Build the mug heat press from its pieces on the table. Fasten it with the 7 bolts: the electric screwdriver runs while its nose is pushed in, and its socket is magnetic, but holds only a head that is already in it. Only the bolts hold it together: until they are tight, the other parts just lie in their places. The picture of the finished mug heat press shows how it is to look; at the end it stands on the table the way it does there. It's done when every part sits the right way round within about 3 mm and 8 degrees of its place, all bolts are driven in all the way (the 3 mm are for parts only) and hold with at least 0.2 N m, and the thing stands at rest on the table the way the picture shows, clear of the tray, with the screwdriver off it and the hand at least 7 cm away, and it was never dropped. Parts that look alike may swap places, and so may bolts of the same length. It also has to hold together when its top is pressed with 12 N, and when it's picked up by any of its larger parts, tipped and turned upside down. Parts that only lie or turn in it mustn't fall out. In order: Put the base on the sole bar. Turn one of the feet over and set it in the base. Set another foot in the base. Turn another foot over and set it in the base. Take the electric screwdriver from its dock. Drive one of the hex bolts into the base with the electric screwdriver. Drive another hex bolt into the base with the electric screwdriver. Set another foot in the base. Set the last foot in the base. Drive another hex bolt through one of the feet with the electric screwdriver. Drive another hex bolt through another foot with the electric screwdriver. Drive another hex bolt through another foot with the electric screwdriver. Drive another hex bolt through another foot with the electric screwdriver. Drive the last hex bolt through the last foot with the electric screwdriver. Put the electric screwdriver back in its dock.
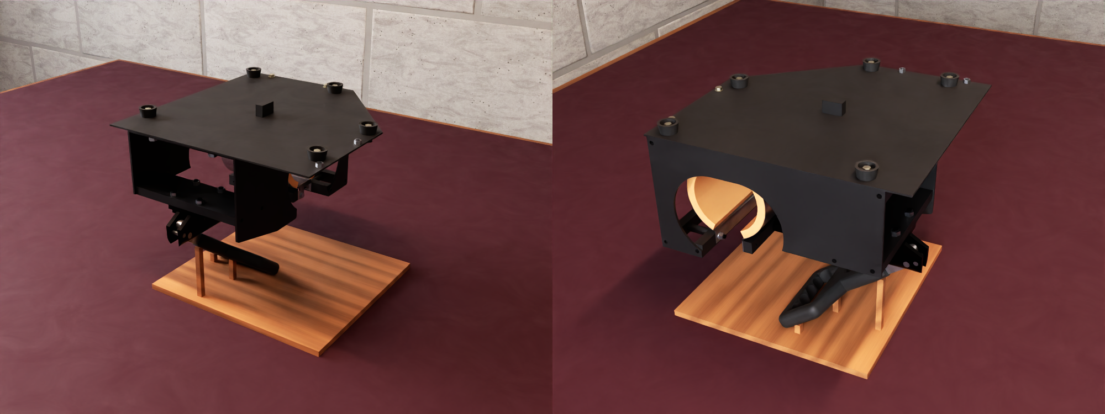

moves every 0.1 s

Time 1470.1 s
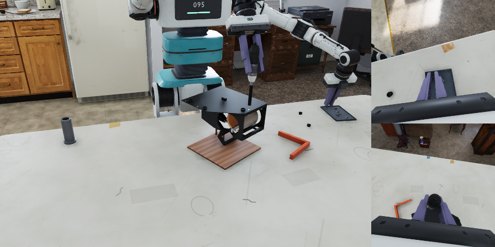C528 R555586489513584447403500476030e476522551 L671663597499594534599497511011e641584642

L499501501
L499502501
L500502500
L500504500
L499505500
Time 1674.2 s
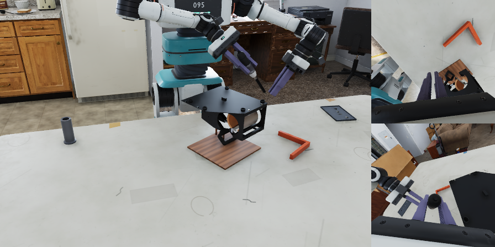C528 R564601542570557456428554456030e453543540 L590629551451587495510500400011e640581626

R494485492500499501500 L530501512500495497500
R495483484500497504500 L537504515501491496500
R498481477500495507500 L542506518502487494500
R503479473500492509500e494464511 L545508520503482491500
R507477471499490512500 L545509519504477488500
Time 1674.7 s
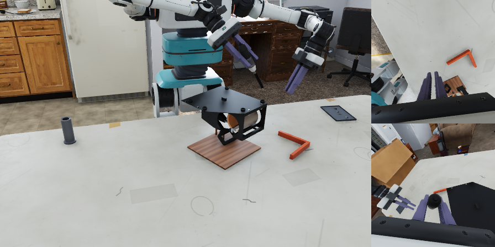C528 R563592533567564462427547450030e447530544 L610631559462592488531501405011e645571642

R510477472498488513500 L544511518506473487500
R511480476497488513500 L543512517508471486500
R511484479495488512500 L542511517511469487500
R512485482494487512500 L541510519512468488500
R511487484493487512500 L541510519513468489500
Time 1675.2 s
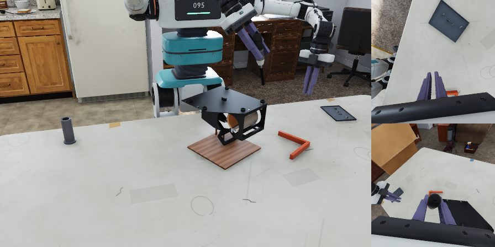C528 R569581519557578472432525431030e457522547 L634637569493599492577501437011e646564649

R509488485492487512500 L540511519514469491500
R507490483491488510500 L541513520515469493500
R505492481492489508500 L544515522516470495500
R503498481493492506500 L545516521515473496500
R501506484495495504500 L544518519512477498500
